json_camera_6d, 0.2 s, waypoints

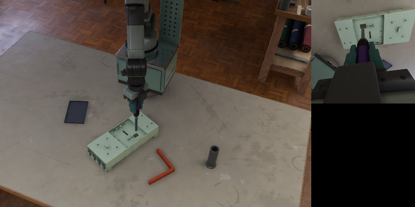R -81 17 1519, -4 69 72, -68 51 -52, 27. Camera 1347, 4 -70 -72
{"arm": {"position": [-0.081, 0.017, 1.519], "rotation": [0.729, 0.515, -0.450, -0.683, 0.510, -0.523], "gripper": 0.027}}

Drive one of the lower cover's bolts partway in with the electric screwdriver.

{"arm": {"position": [-0.143, 0.061, 1.476], "rotation": [0.745, 0.503, -0.438, -0.666, 0.519, -0.536], "gripper": 0.000}}
